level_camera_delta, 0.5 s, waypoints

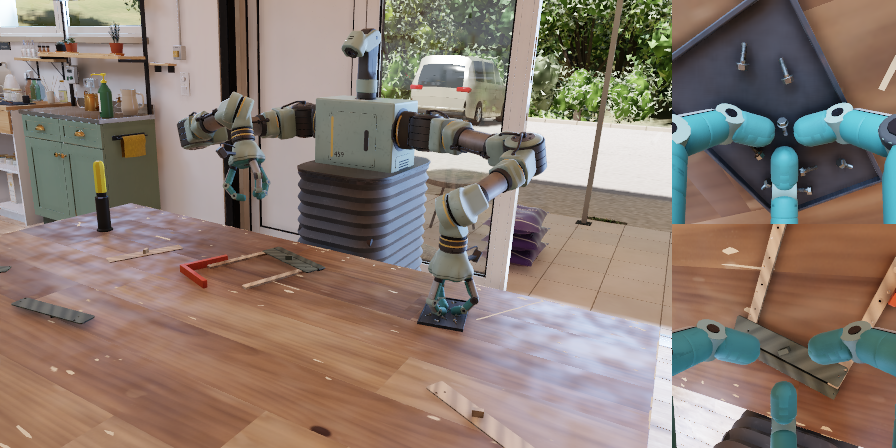R -203 352 1361, 20 91 -37, -44 42 79, 34, tips 0 -25 132, 22 13 133, -21 12 132. L 259 533 1102, 0 100 0, 94 0 -35, 15, tips 0 16 132, 13 -8 132, -13 -7 132. Base. Camera 536, 1 29 96, 100 -3 0

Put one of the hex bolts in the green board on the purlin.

R500500500500500500499t500500500i500500500m500500500 L500501501500500500490t500495500i496503500m504502500 B500500500
